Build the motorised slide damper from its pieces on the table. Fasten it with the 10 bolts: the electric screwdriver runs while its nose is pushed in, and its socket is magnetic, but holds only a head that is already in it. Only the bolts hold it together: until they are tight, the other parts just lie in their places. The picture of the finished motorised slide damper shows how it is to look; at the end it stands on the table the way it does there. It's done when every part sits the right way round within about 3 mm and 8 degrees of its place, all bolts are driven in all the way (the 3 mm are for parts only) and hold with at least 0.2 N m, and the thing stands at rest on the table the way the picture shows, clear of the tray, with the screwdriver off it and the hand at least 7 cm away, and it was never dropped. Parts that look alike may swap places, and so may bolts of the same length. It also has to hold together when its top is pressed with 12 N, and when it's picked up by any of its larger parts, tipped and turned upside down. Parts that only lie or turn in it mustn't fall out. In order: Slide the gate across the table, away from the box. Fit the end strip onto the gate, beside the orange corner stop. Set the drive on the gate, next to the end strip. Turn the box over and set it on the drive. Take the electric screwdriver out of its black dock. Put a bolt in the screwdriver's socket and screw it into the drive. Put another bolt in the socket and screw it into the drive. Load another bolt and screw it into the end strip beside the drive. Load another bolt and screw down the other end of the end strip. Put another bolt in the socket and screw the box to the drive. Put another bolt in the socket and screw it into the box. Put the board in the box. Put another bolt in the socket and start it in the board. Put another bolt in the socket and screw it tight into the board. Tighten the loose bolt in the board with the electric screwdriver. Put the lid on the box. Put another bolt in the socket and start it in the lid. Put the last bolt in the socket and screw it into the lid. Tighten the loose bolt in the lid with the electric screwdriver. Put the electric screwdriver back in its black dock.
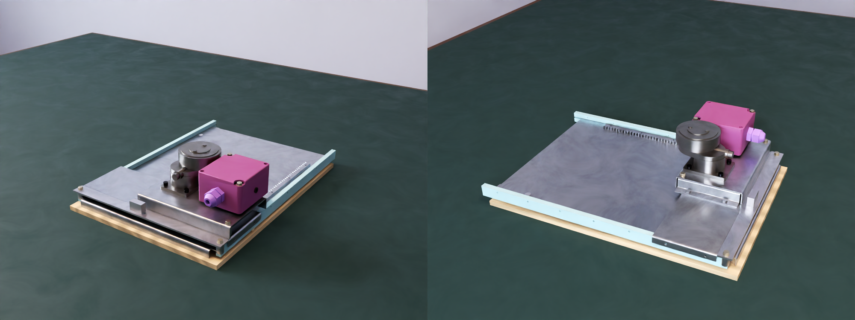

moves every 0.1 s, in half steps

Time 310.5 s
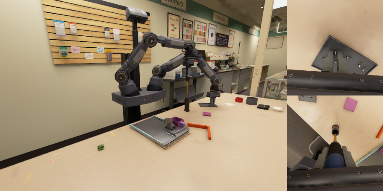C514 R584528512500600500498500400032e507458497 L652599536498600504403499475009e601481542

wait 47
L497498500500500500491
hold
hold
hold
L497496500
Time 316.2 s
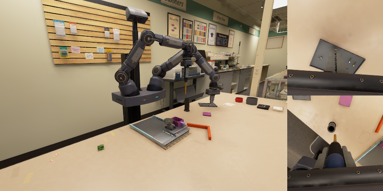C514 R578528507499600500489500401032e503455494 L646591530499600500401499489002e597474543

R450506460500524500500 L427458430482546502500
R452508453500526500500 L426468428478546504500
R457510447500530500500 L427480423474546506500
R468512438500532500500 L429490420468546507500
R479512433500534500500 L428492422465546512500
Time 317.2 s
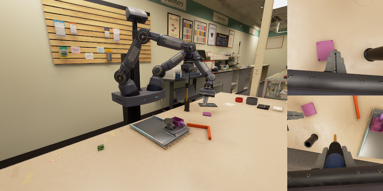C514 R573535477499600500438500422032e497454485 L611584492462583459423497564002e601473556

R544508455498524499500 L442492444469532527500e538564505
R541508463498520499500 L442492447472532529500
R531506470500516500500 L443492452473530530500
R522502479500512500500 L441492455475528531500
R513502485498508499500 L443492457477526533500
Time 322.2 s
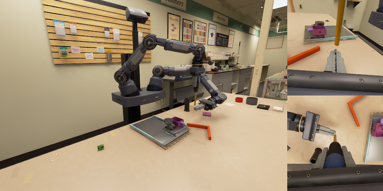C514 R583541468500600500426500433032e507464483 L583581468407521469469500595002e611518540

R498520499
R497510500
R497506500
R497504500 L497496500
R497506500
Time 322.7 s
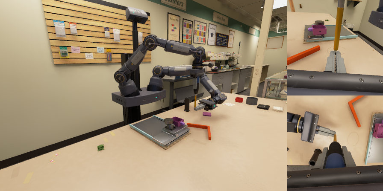C514 R583544468500600500426500433032e508465482 L583581468407522469468500595002e611518540

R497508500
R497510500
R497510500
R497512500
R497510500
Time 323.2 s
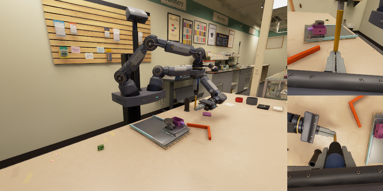C514 R583545468500600500426500433032e508465482 L583581468407522469469500595001e611518540

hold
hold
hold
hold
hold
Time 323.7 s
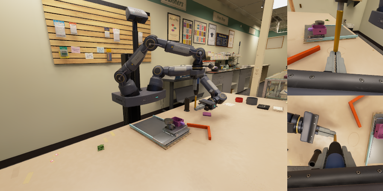C514 R583545468500600500426500433032e509465482 L583581468407522469469500595001e611518540

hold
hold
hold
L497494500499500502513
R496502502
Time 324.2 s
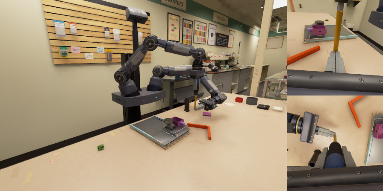C514 R583545468500600499426499433032e509465482 L584581468407522469469500595000e611518540

R496500502
hold
R498500503 L497496500
hold
hold
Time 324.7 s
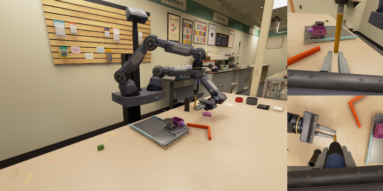C514 R583545468500600499426499433032e508465482 L583580468407521469469500595013e611518540

hold
R497496500
hold
L497500500
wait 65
R494488501
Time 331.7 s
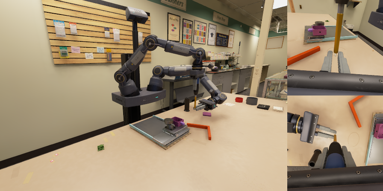C514 R583545468500600500426500433032e508465482 L583581468407521469469500595013e611518540

R494476501
R481470492 L503500510503498495500
R463474473 L514502525505496489500
R441482455 L530506544508492479500
R431486446 L548512564513490468500
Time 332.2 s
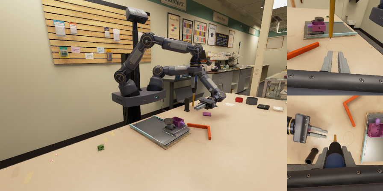C514 R577540463500600500426500433032e502460480 L587582472410530467466499594013e612512544

R426488445 L561514580516488460500
R423490443 L570516592519486457500
R421494441 L573514597521484456500e493420559
R424494445 L573512594520484458500
R422496447 L574512592523486457496
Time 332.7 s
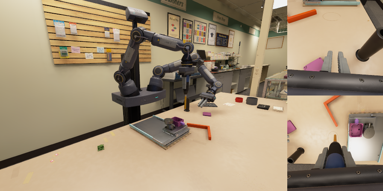C514 R558539448500600500426500433032e487454474 L605586495432565465453499588013e611491559

R424498445 L573510591526486457500
R423502443 L570510592527486458500
R421504439 L572508598526484460500
R418502439 L574510602526484460500
R419496442 L574512600528486461500
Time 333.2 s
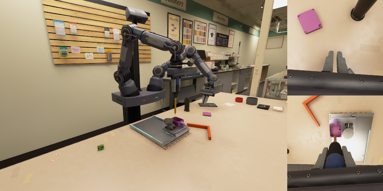C514 R538540433500600500426500433032e474451470 L625589520466591476441499580008e604476565

R420496443 L573510597530486462500
R422500444 L575506598532484462500
R435510456 L569506589530486465500
R460520474 L558510573525488471500
R479526488 L542518552518492481500
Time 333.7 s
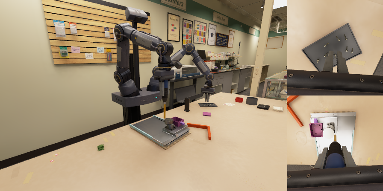C514 R521542421500600500426500433032e465451467 L643592544498600499431499572008e600471561

R492526497 L520528524510496490500
R497518500 L506526509
R499506502
hold
L496498499
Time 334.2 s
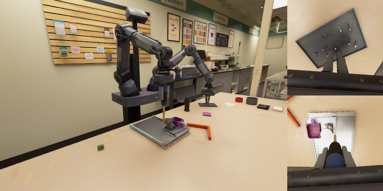C514 R520546420500600500426500433032e466452465 L646597547502600503429499571008e602473559

R497498500
hold
hold
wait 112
R499502502 L499500502
R499516502 L500506500
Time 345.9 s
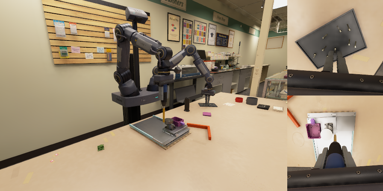C514 R520547420500600500426500433032e466452465 L646597547502600503429499571008e602474559

R500528500 L500512500
R500526497 L498510499
R498516499 L497504500
R497508500 L497502500
R496504502 L498502503
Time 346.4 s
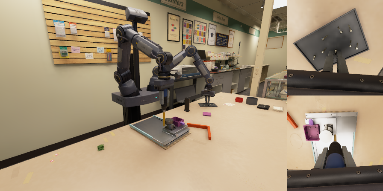C514 R520553420500600500426500433032e468454463 L646599547502600503429499571008e603475558

R496504502
R496502502
hold
R499500502
hold
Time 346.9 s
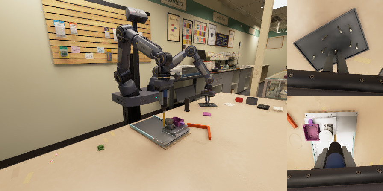C514 R520553420500600500426500433032e468454463 L646599547502600503429499571008e603475558

hold
hold
hold
hold
R497498500
R499496502
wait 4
R498498499
hold
hold
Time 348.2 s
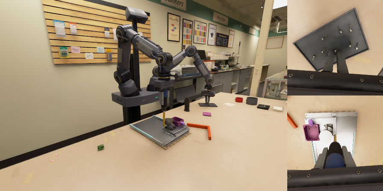C514 R520553420500600500426500433032e468454463 L646599547502600503429499571008e603475558

R499498502
R499500502
hold
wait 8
R499496502
hold
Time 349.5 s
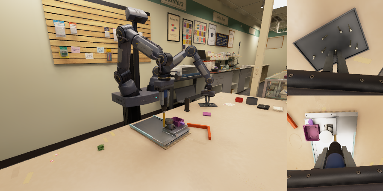C514 R521554420500600500426500433032e469454463 L646599547502600503429499571008e603475558

R497498500
R497500500
R497502500
hold
hold
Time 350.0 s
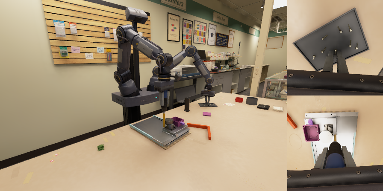C514 R520554420500600500426500433032e469454463 L646599547502600503429499571008e603475558

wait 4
R499500502
R499504502
R496508502
R497510500
R496512502
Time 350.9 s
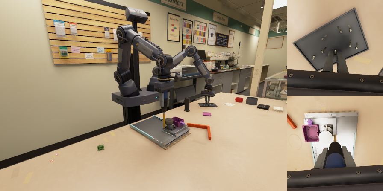C514 R521556420500600500426500433032e469455462 L646599547502600503429499571008e603475558

hold
R496508502
hold
R497508500
R497510500
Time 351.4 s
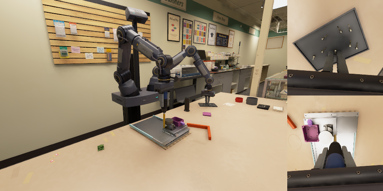C514 R521556420500600500426500433032e469455462 L646599547502600503429499571008e603475558

hold
R496508502
hold
R496508502
R496510502
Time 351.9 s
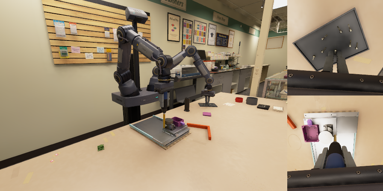C514 R521556420500600500426500433032e470455462 L646599547502600503429499571008e603475558

hold
hold
hold
hold
hold
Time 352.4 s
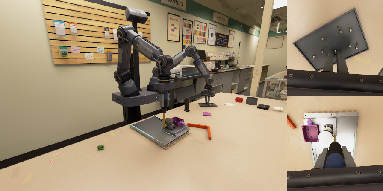C514 R521556420500600500426500433032e470455462 L646599547502600503429499571008e603475558

hold
R496510502
hold
hold
hold
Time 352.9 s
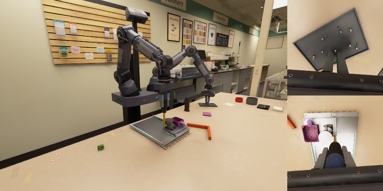C514 R521557420500600500426500433032e470455462 L646599547502600503429499571008e603475558

hold
R496510502
hold
hold
hold
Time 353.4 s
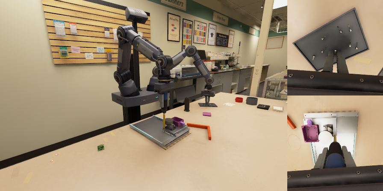C514 R521557420500600500426500433032e470455462 L646599547502600503429499571008e603475558

hold
R497510500
hold
R496510502
hold
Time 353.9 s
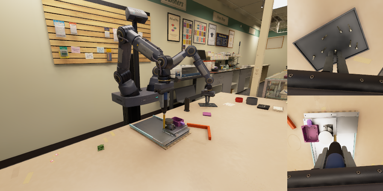C514 R521557420500600500426500433032e470455462 L646599547502600503429499571008e603475558

hold
hold
hold
hold
R496510502
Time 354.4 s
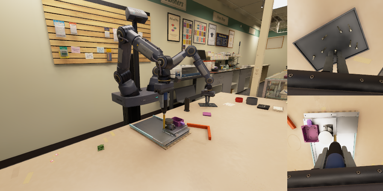C514 R521557420500600500426500433032e470455462 L646599547502600503429499571008e603475558

hold
hold
hold
hold
R497510500
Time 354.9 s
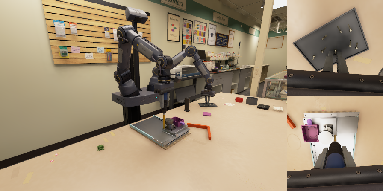C514 R521557420500600500427500432032e470455462 L646599547502600503429499571008e603475558

hold
hold
hold
hold
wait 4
Re514498500
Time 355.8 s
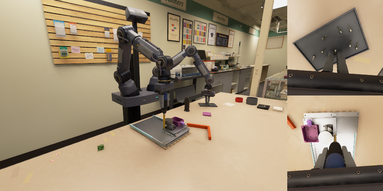C514 R521557420500600500426500433032e470456462 L646599547502600503429499571008e603475558

hold
hold
R497498500
hold
hold
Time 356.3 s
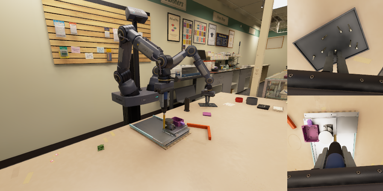C514 R521556420500600500426500432032e471454463 L646599547502600503429499571008e603475558

hold
hold
hold
hold
hold
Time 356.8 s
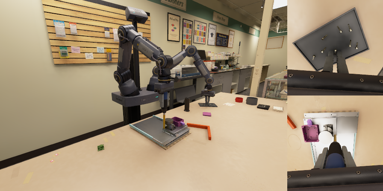C514 R521557420500600500426500432032e471454463 L646599547502600503429499571008e603475558

hold
hold
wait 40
L498498499500500500492
hold
hold
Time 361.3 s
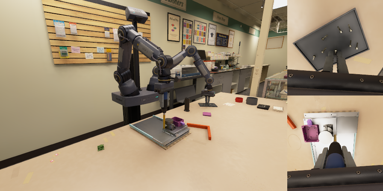C514 R521557420500600500426500432032e471454463 L646599547502600503429499571008e603475558

hold
hold
hold
R497502500
R497492500 L497486500
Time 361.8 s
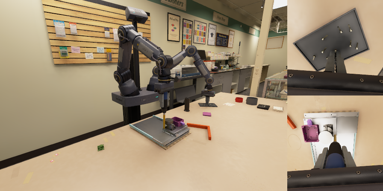C514 R521556420500600500426500432032e471454463 L646599547502600503429499571002e603475558

R499478502 L493470495
R500458503 L479458475498504503500
R502440504 L463456452493510507500
R512436514 L447458430490512510500
R526440526 L436462417491514513500
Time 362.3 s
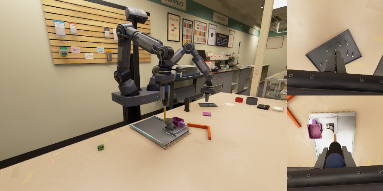C514 R523544422499600499426499433032e469451466 L638589536497600498434499575002e598468558

R542452537 L430468413487514518500
R547468544 L427478416485514521500
R559478552 L429488417480514525500
R568482553 L428496412479514529500
R570488553 L430498413478514534500
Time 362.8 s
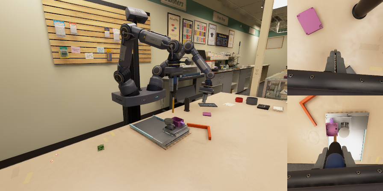C514 R538538434500600500426500433032e474450471 L619585512474595485445498583002e597467556

R571494556 L428498412476514537500
R569496554 L432494420476512537500
R572494554 L433492422477512540500
R570494553 L439490424478512541500e537568490
R569496554 L443490425478510541500
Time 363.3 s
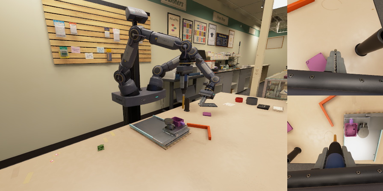C514 R557537447500600500426500433032e486452475 L602583491441576472456498590002e605480553

R570500557 L445490429477510543500
R567504558 L443492435479510544500
R565502554 L446492442481510543500
R563500550 L449492444483510542500
R558496546 L455492446484508540500
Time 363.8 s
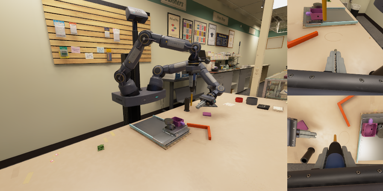C514 R575538461500600500426500433032e500458480 L589581475415542469465499594002e611502546

R551496542 L457492450485508538500
R537496531 L467494464487506528500
R524496525 L474496474490504520500
R510496514 L487498488495500511500
hold
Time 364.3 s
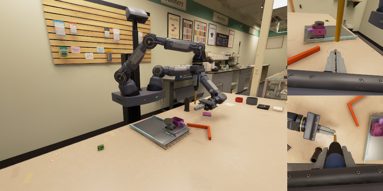C514 R583538468500600500426500433032e507462484 L583581468407521469468500595002e611517540

hold
hold
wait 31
R497502500
R500516500
R503526500
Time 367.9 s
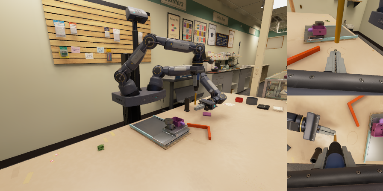C514 R583539468500600500426500433032e508463484 L583581468407521469468500595002e611518540

R500522500
R498512499 L497496500
R497504500 L497496500
R497504500
R497504500
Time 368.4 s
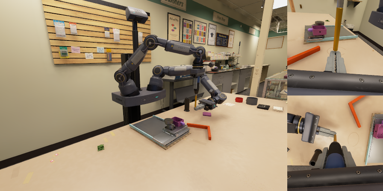C514 R584543468500600500426500433032e509464484 L583581468407522469468500595002e611517540

R497506500
R497508500
R496510502
R496510502
R494510501
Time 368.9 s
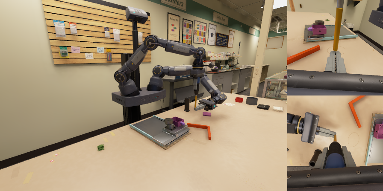C514 R584544468500600499426500433032e509465484 L583581468408522469468500595002e611517540

hold
hold
hold
hold
hold
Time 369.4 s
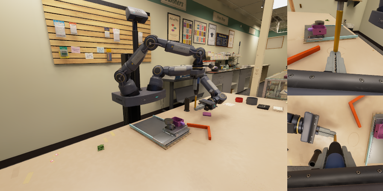C514 R584545468500600500426500433032e509465484 L583581468407522469468500595002e611517540

hold
hold
hold
L497496500499500502515
L497496500499500502511
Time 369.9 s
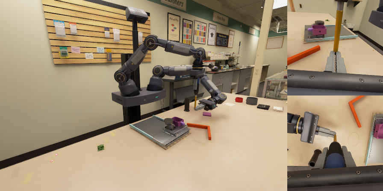C514 R584545468500600500426499433032e509465484 L583581468407522469468500595002e611518540

R499504502 L497496500
R499500502
R499500502
R498498503
hold
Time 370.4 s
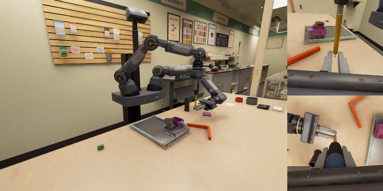C514 R584545468500600500426500433032e509465484 L583581468407521469468500595013e611518540

hold
hold
hold
hold
hold
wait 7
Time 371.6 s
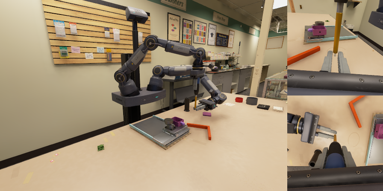C514 R584545468500600500426500433032e509465484 L583581468407521469468500595013e611518540

hold
hold
hold
hold
hold
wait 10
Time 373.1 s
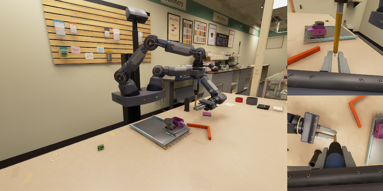C514 R584545468500600500426500433032e509465484 L583581468407521469468500595013e611518540

hold
hold
hold
hold
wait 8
R496488499
